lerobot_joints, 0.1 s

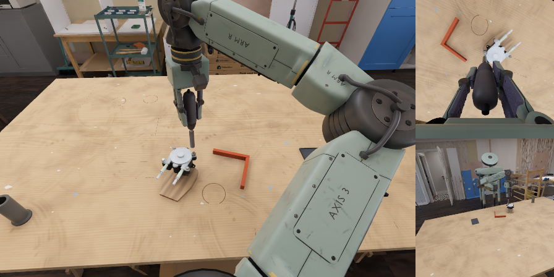R joints 52 109 -69 101 -66 105 -145, 676 25 235, 0 1 -100, -37 93 1, 31. Torso joints 580. Base. Camera 239 -3 555, 73 -3 -68, -4 -100 0
{"j1.pos": 52.0, "j2.pos": 109.5, "j3.pos": -69.0, "j4.pos": 101.5, "j5.pos": -65.9, "j6.pos": 105.3, "j7.pos": -145.4, "grip.pos": 26, "t1.pos": 580.4, "forward.pos": 0.0, "left.pos": 0.0, "turn_left.pos": 0.0}

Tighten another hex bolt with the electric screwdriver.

{"j1.pos": 52.1, "j2.pos": 109.5, "j3.pos": -68.9, "j4.pos": 101.8, "j5.pos": -65.8, "j6.pos": 105.3, "j7.pos": -145.2, "grip.pos": 12, "t1.pos": 580.5, "forward.pos": 0.0, "left.pos": 0.0, "turn_left.pos": 0.0}
